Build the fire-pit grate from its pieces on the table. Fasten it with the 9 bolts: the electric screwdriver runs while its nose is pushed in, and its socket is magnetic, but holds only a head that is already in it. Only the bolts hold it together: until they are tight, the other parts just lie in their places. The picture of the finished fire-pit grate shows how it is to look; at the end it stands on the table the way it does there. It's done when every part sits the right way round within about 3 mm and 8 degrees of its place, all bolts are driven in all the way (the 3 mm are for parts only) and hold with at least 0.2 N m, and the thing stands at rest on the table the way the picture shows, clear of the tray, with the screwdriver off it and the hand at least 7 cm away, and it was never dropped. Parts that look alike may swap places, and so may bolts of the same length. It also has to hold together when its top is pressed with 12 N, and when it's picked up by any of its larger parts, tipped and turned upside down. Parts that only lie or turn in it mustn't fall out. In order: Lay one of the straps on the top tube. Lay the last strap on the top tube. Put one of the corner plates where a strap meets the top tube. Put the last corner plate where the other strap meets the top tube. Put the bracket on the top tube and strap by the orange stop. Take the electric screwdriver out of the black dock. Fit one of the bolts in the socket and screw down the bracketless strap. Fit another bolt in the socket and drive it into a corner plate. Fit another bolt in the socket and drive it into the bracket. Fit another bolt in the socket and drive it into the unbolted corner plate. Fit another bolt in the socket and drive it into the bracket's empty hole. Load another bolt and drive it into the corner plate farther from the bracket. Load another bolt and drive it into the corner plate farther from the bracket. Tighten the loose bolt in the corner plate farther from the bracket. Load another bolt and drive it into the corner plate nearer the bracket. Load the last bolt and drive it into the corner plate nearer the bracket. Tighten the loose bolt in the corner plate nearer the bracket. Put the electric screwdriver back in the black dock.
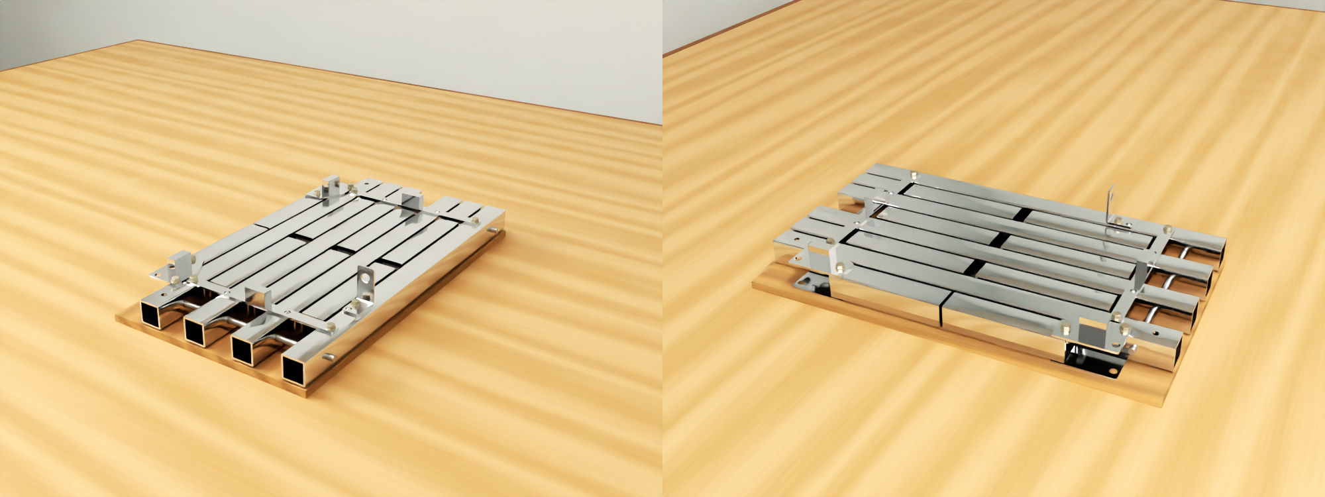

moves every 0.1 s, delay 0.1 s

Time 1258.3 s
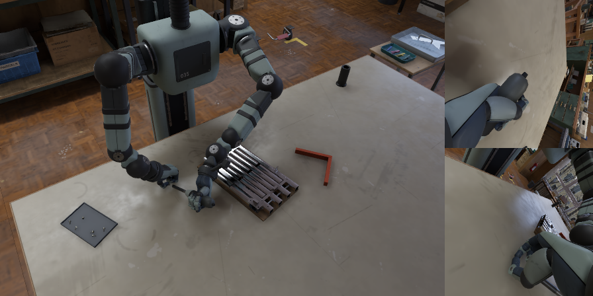C545 R461739437505600495567500574000t515533590i516544591m505537554r491536548e436628442 L481722402438479424479412542000t531445585i516472562m505473561r493476557e546680497

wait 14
Lt497491495r498489485
hold
hold
Lr499489485
hold
hold
hold
hold
hold
hold
hold
Lr500489485
hold
hold
hold
hold
hold
Lr499489485
hold
hold
Lt498491493
hold
hold
hold
hold
Li501491483
hold
Lt497492495
hold
hold
Rt499504498
hold
hold
hold
hold
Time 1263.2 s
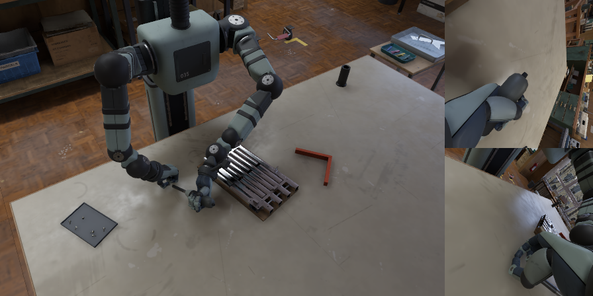C545 R461739437505600495567500574000t514533590i516544591m505537554r491536548e436628442 L481722402438479424479412542000t531445585i516472562m505473561r493476557e546680497

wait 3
Li502491482
L498500503
L495501506
L493502507
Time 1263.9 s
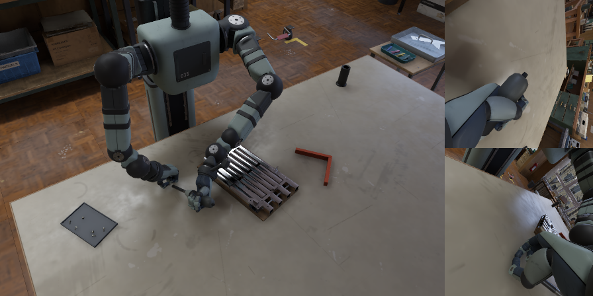C545 R461739437505600495567500574000t514533590i516544591m505537554r491536548e436628442 L480722403438479424479412542000t531445585i516472562m505473561r493476557e546680497

L494502506
R500499501 L495501505r498489485
L496500506
L496500506
